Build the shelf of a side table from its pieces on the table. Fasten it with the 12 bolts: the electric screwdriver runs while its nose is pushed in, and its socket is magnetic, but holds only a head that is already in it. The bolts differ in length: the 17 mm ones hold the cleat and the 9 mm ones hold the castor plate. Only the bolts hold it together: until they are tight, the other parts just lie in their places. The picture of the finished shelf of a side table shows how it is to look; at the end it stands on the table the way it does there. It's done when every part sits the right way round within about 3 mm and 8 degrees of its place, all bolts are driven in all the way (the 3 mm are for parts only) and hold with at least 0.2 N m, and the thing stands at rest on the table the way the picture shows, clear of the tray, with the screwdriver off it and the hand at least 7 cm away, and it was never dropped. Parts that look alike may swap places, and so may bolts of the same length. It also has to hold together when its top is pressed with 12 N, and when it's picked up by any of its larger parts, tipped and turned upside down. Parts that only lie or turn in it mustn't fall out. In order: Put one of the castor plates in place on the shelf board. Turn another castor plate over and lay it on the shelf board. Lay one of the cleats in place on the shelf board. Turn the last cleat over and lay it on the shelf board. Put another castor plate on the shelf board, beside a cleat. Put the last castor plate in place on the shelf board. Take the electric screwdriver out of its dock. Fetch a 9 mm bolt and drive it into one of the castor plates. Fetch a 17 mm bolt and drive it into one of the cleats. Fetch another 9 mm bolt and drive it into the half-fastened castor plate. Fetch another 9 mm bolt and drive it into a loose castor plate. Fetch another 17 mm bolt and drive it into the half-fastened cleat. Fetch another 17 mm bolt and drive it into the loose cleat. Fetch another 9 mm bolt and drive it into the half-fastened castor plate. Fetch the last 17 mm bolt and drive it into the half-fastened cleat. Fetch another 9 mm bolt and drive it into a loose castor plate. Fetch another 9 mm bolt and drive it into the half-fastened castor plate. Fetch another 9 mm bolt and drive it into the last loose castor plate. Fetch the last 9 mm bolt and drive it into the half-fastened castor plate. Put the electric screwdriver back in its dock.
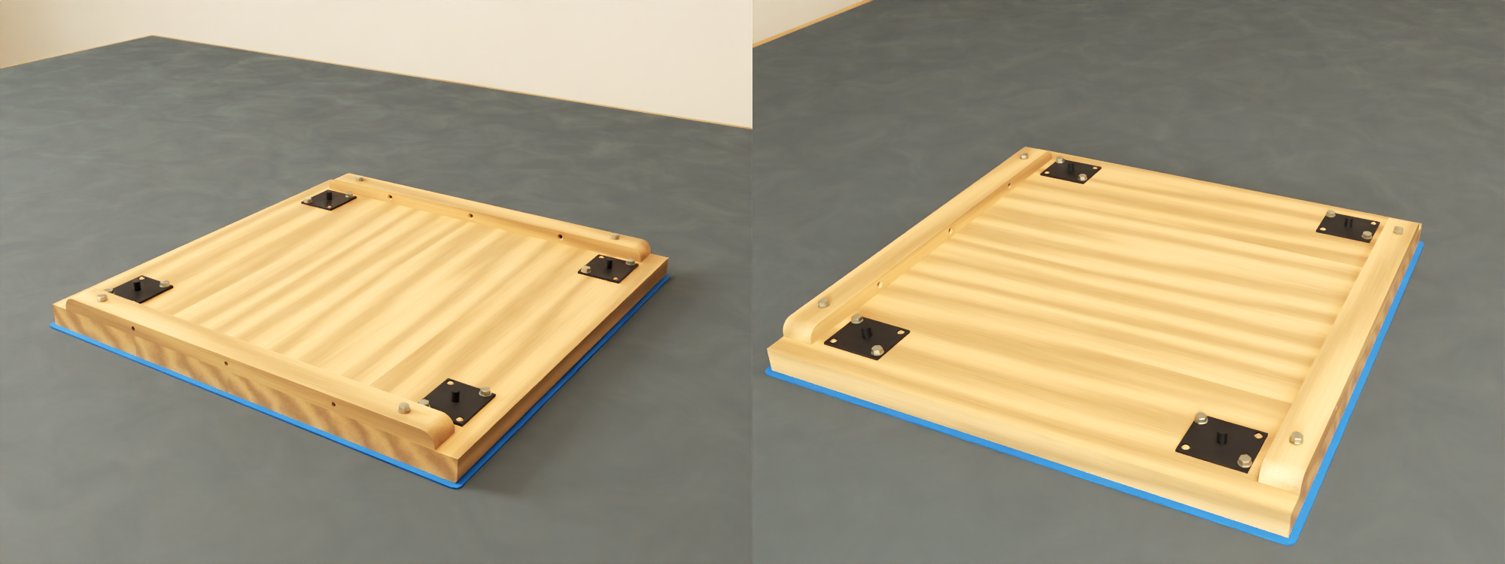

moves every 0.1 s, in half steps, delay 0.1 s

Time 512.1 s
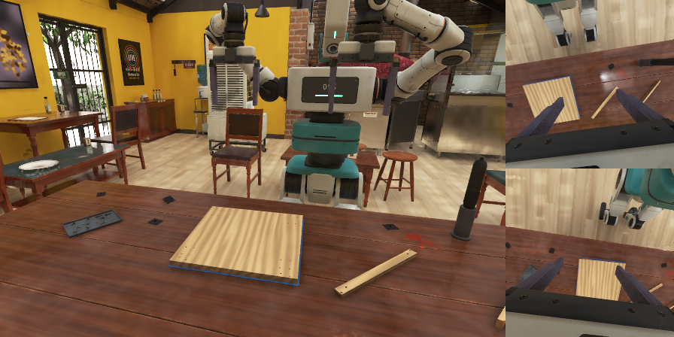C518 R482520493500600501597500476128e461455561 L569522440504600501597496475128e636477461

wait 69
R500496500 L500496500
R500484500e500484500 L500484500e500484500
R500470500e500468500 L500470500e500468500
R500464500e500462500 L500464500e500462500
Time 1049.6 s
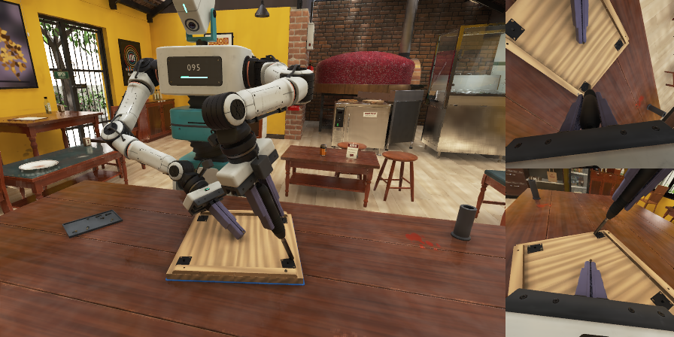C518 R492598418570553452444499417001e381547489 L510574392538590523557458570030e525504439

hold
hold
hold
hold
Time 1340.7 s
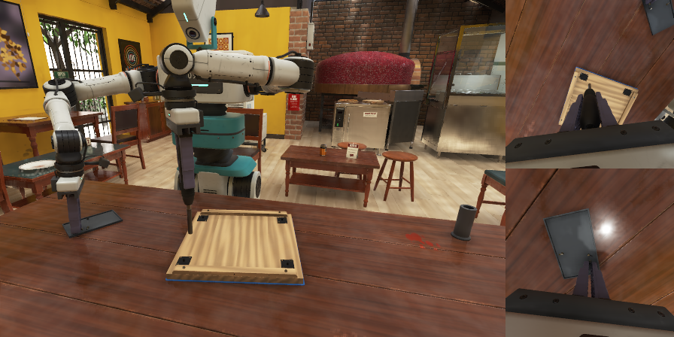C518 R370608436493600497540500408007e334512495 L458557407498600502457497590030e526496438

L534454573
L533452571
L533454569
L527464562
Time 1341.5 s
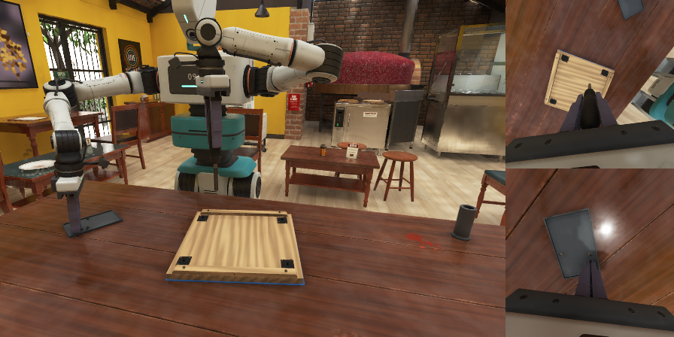C518 R369608436493600497540500408001e334513495 L470543435498600502457497590030e543489445

L502512502
L500506500
hold
hold
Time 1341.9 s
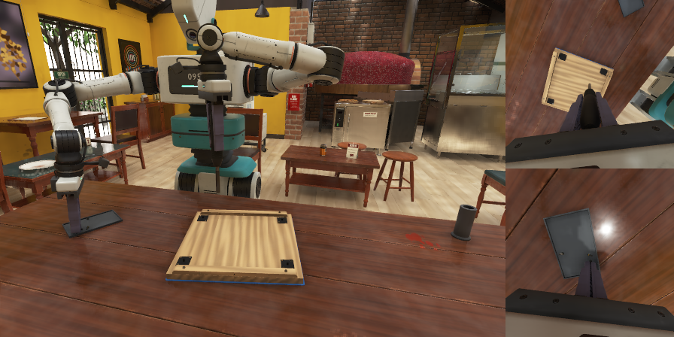C518 R369608436493600497540500408001e334513495 L471545437498600503457497590030e544491445

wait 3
R500498500 L496502501
R500492500 L488510502
R506482499500500498500 L482516501
R516476499501500494500 L477520498
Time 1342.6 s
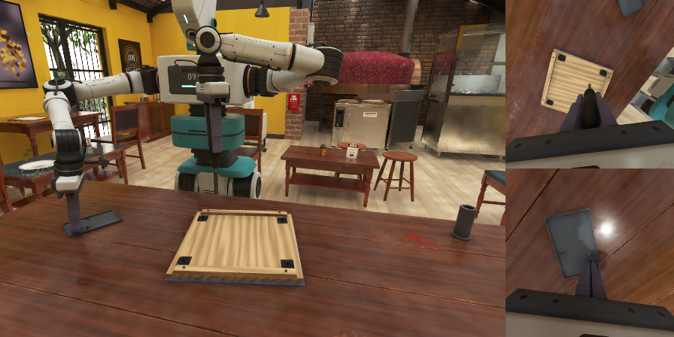C518 R370607436493600497540500408001e334513495 L469547437498600503457497590030e543491445

R533474500504502487500 L477520496
R555474500504506477500 L481516495
R578478502505506469500 L487510496
R596486503507506462500
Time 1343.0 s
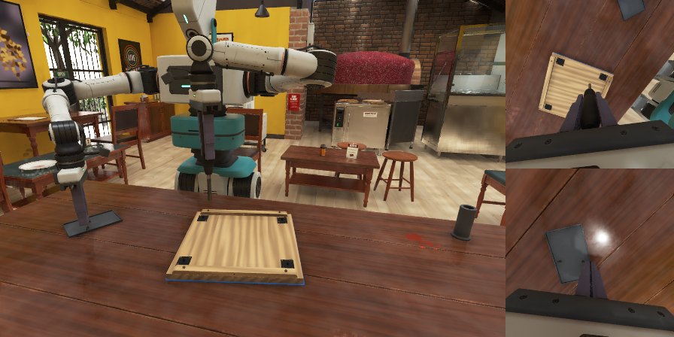C518 R379600436506600499537497407001e334512495 L465551436499600503457497590030e539493443

R606488501509508458500
R609484499508508456500
R608484499510508455500
R605484497510508455500
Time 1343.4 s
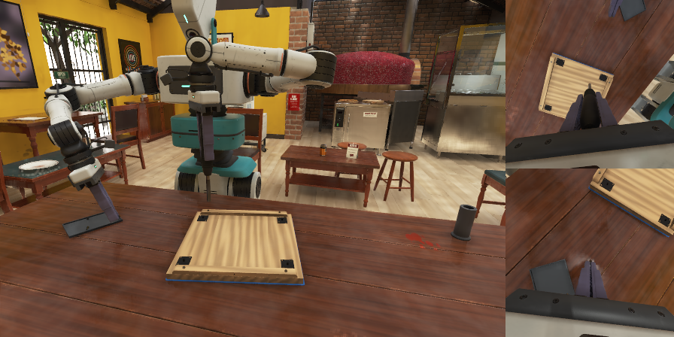C518 R403596436537593505530493405001e336517494 L464551436498600503457497590030e538493442

R605484495510508455500
R607486495511508457500
R609488497511506457500e536544485
R609488497513506457500
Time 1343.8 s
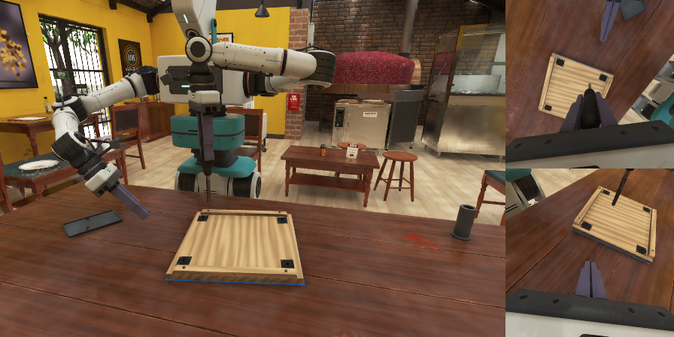C518 R426591435566575509522493403001e342526491 L464551436498600503457497590030e538493442

R609486497513506457500
R609486499513506457500
R603486498513506461500
R593488499510504468500
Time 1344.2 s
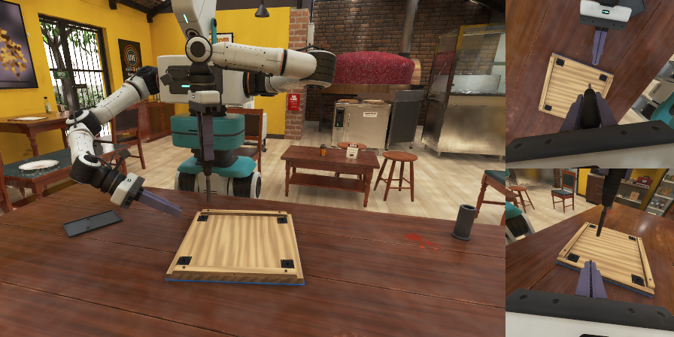C518 R449588434587548513517497401001e353538488 L464551436498600503457497590030e538493442

R577492500508502474500
R560496504505502483500
R540496505503502491500
R523498506
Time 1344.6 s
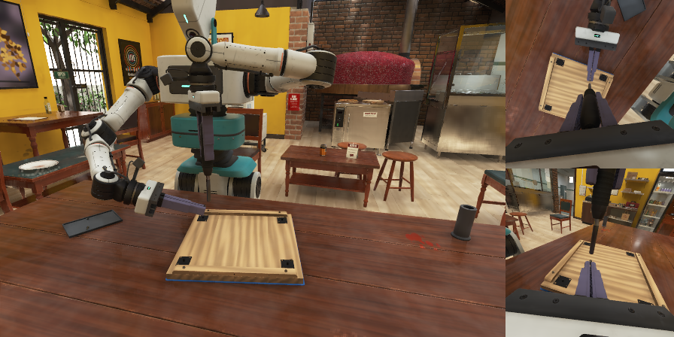C518 R465586434594532514515500401001e365546487 L464551436498600503457497590030e538493442

R511498504
hold
hold
hold
hold
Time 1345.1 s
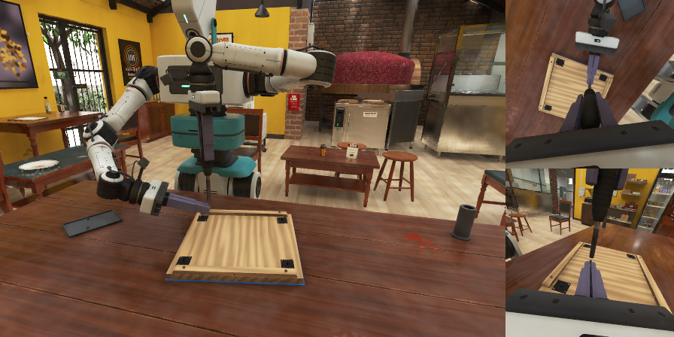C518 R467585435594532514515499401001e366547487 L464551436498600503457497590030e538493442

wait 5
L500506502
L500514502
L500514500
L500508498
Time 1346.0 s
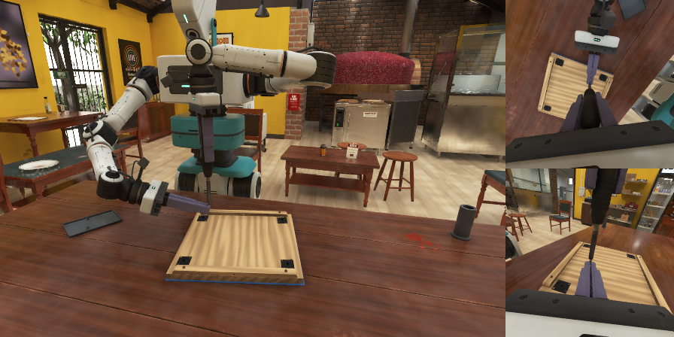C518 R467585435594532514515499401001e366547487 L464553436498600503457497590030e539494442

hold
L502500500
hold
hold
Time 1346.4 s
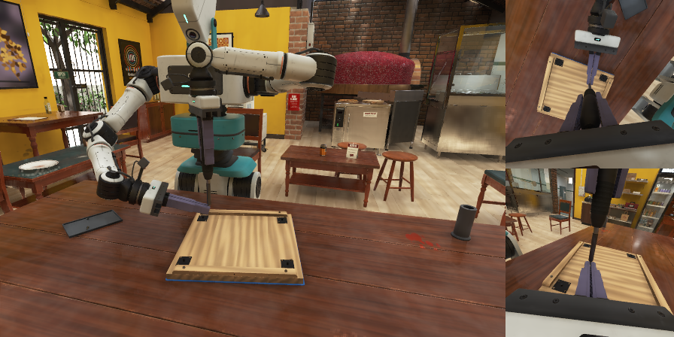C518 R467585434594532514514500401001e366547487 L464554436498600503457496590030e539495442

hold
hold
L498500500
L497498496
L497498494
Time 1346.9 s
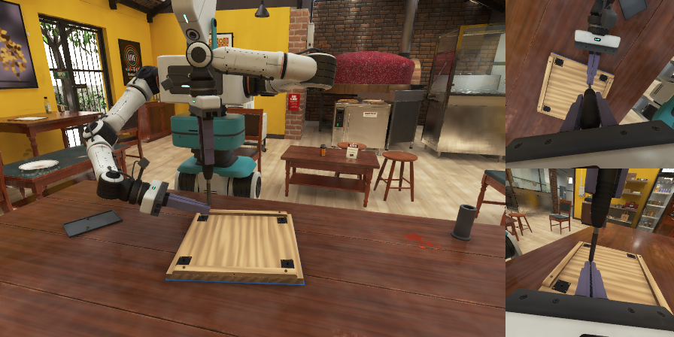C518 R467585435594532514514500401001e366547487 L464554436499600503457497590030e539495442

R500498500 L501498496
L504500497
L506500501
L505500503
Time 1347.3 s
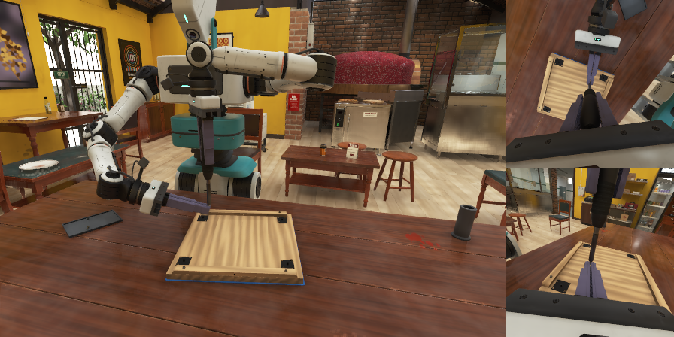C518 R467585434594532513514500401001e366547487 L465554435498600504457495590030e539495442

L501500506
L497500505
L496500501
L496500499
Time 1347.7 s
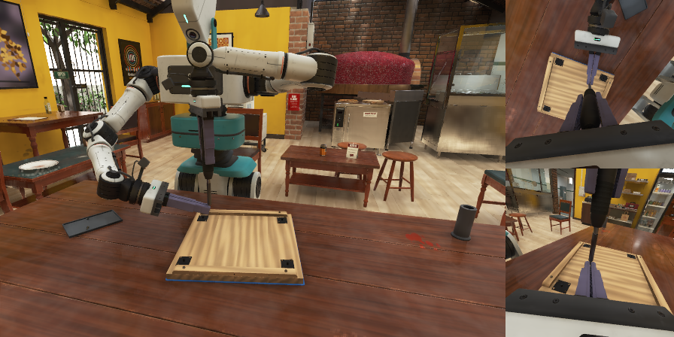C518 R467585435594532514515499401001e366547487 L465554436498600503457497590030e539495442

L497500496
L499500496
L503498495
L504498499
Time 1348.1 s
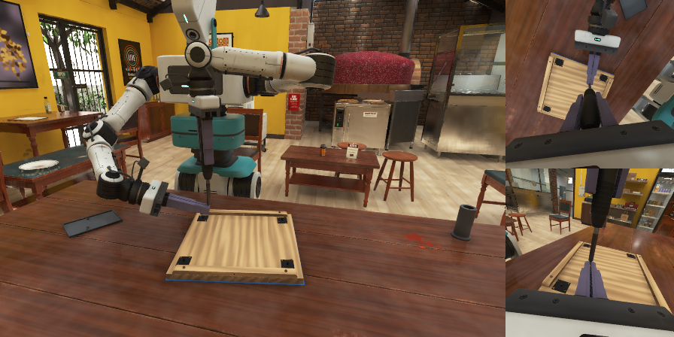C518 R467585434594532513514500401001e366547487 L464554436499600504457496590030e538495442

L504500501
hold
L500502500
L498502500
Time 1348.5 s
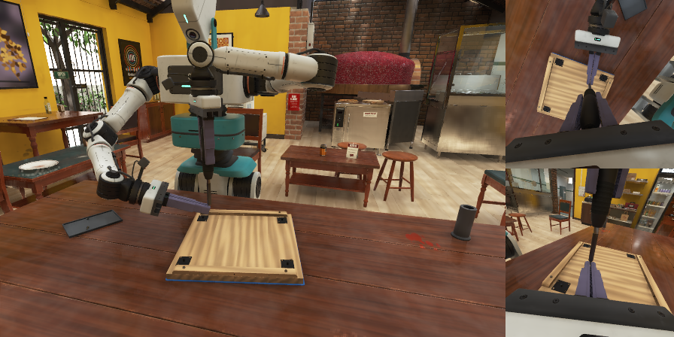C518 R467585434594532514514499401001e366547487 L465554436498600503457496590030e539495442

hold
hold
hold
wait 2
L500500500500494500500
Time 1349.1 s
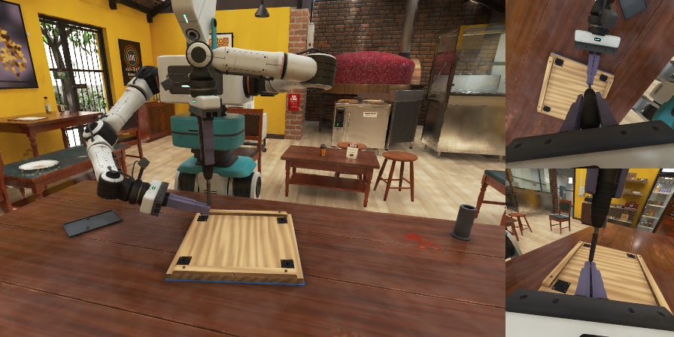C518 R467585434594532514514500401001e366547487 L465554436498600503457496590030e539495442

L500498500500466500500
L498498500500438500500
L498498500500426500500
L498500500498424500500
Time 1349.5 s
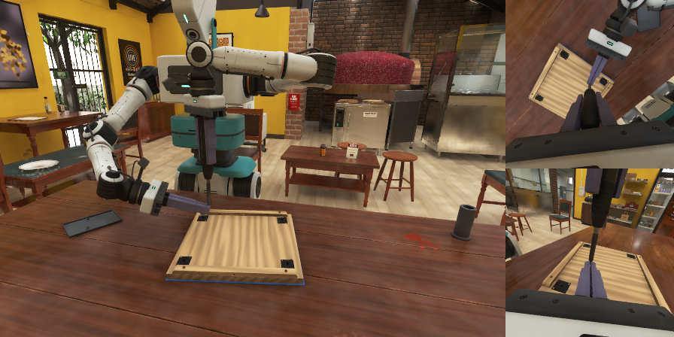C518 R467585434594532514515499401001e366547487 L464554435497600503430496572030e539494442

L500500502498424500500
L500498502500424500500e507490503
L500498500500424500500
L498498500500432500500
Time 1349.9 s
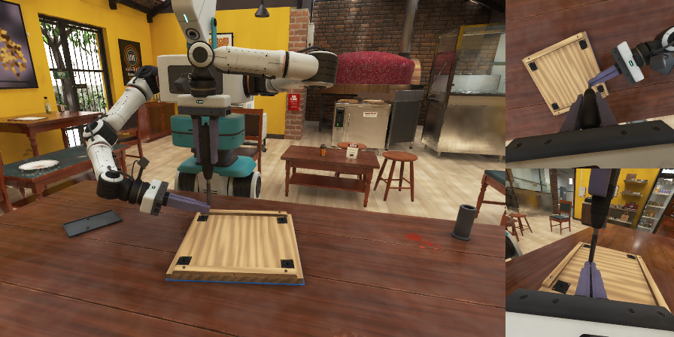C518 R467585434594531514515499401001e367547487 L463554434496600500402496521030e540493443

L498498500500472500500
L498496500500514500500
L500496502500532500500
L500498502500536502500
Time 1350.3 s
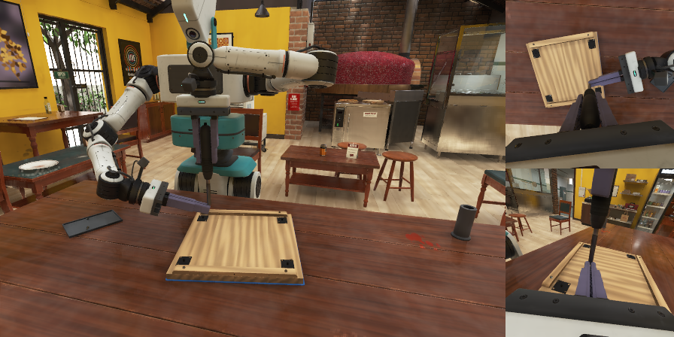C518 R467585434594531514515499401001e367546487 L463554434497600500400497509030e540493443

L500498502500538502500
L500498500500538500500
L498498500502536500500
L500498500502532500500
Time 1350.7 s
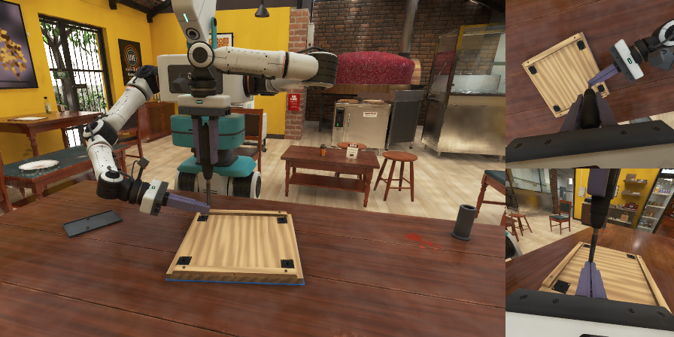C518 R467585434594531514515499401001e367546487 L463554435496600501407496537030e540494443

L500498502500516500500
L500498502500498500500
L500498500500488500500
L500498500502488500500
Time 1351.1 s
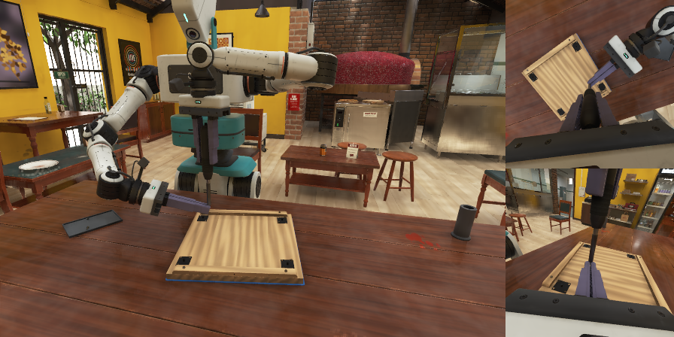C518 R467585435594532514515499401001e367546487 L463554435497600501410496544030e539494442

hold
L500498500500498500500
hold
hold
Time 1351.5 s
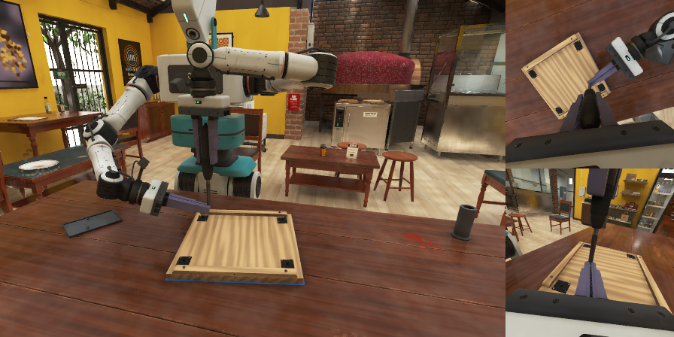C518 R467585434594532514515499401001e367546487 L463554435496600501408496540030e539494442

hold
hold
R500500500500500500514
R500500500500500500507
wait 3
R496500501 L502496500
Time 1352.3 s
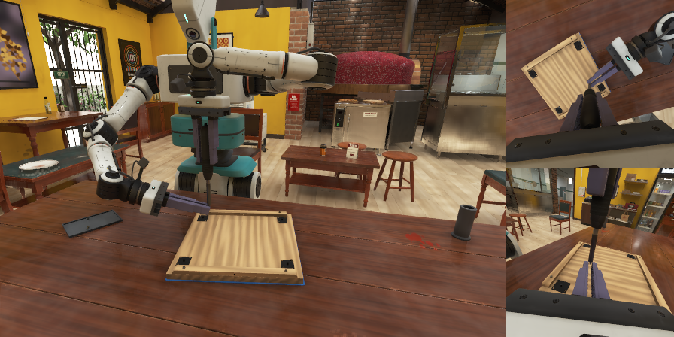C518 R467585434594532514515499401007e367546487 L463554435496600501408496540030e539494442

R490502500 L504494497500502500500
R473502497494498503500 L503494483500510500500
R455502496487494508503 L502496465500520500500
R432502496477490516500 L496506446500532500500
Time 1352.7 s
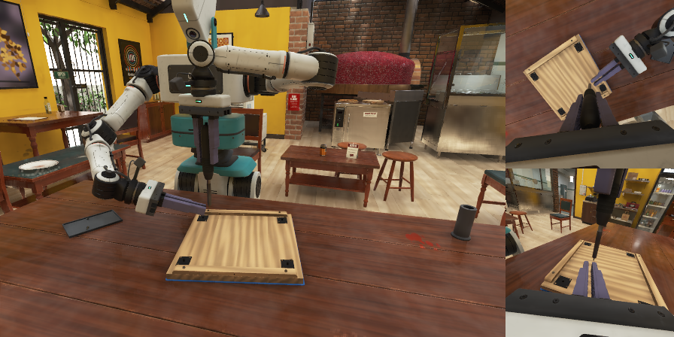C518 R463586434593534514516497401007e365546487 L464554432497600502411496545030e540494443

R414506499466484524500 L492516430498542500500
R403510503459476530500 L487522419498550500500e468506490
R397514504453470535500e440450507 L482522412498552500500
R393516503452466537500 L481524416498548500500
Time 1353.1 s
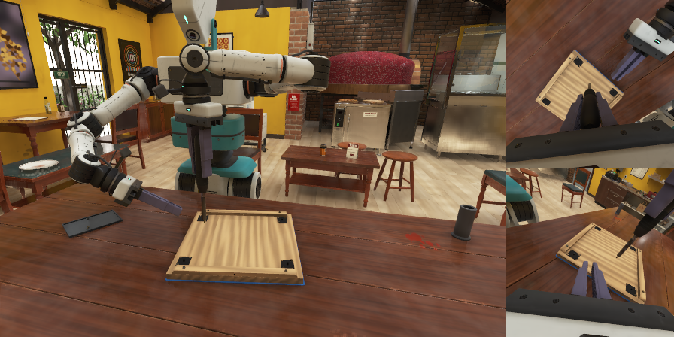C518 R443588435582555514532475409010e354539489 L462558417497600503431496572030e534496441

R390512499452462537500 L483528430498544500500
R388514500456458538500 L487532450498532500500
R388510500460456540500 L490530467498520500500
R387506502465454541500 L495522485498510500500
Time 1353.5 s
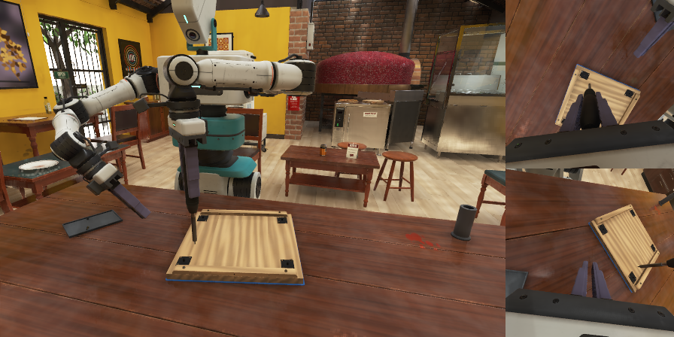C518 R418593437559580510566460436010e343528491 L459565403498600503454496589030e525498438

R385504502469450542500 L497516496
R385504502475448543500e479456506 L500508500
R387504504479448542500 L500502500500500500500
R399508504483452540500
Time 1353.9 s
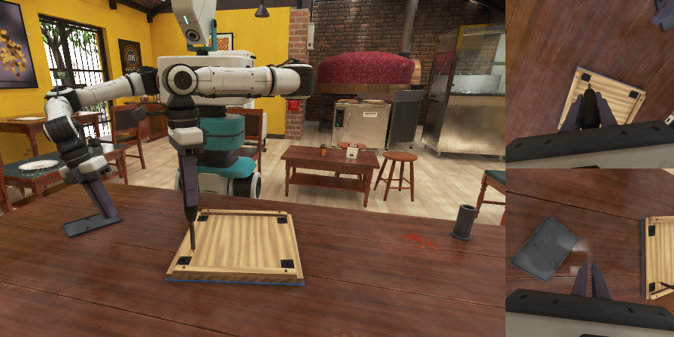C518 R391595437526596506594476476010e337519494 L459568402498600503457497590030e524500438

R415514503488458535500 L500496500
R436520503492468526500
R457522500495478517500
R478522500498488511500
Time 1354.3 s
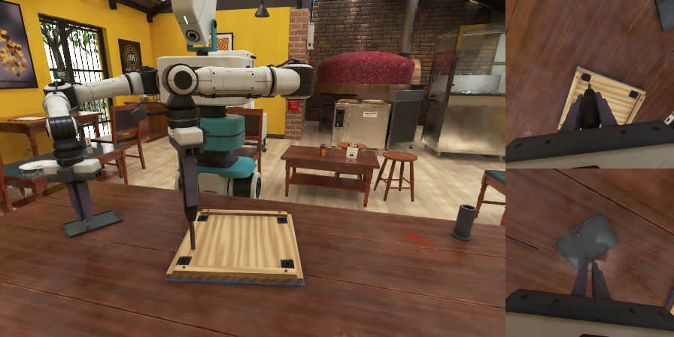C518 R373599438503600502600497506010e334515496 L459568402498600503457497590030e524501438

R494518501
R500512502
hold
R502500500
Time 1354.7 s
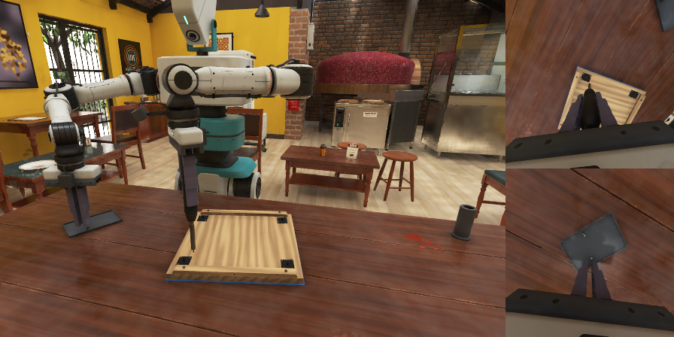C518 R371602438499600501600500510010e334516496 L459568402498600503457497590030e524501438

hold
hold
hold
hold
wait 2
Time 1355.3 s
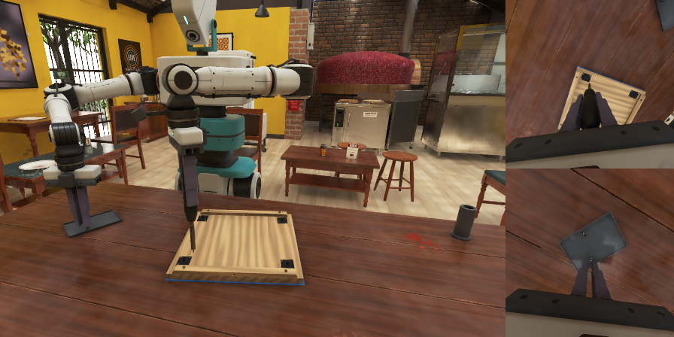C518 R371602438500600501600500509010e334516496 L459568402498600503457497590030e524501438

hold
hold
hold
hold
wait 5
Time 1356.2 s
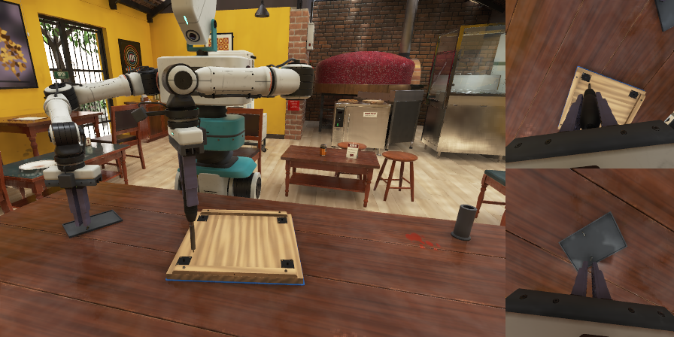C518 R371602438500600501600500509010e334516496 L459568402498600503457497590030e524501438

hold
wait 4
R498500502 L498498500
R499502506 L495500497
R500506512 L493502495
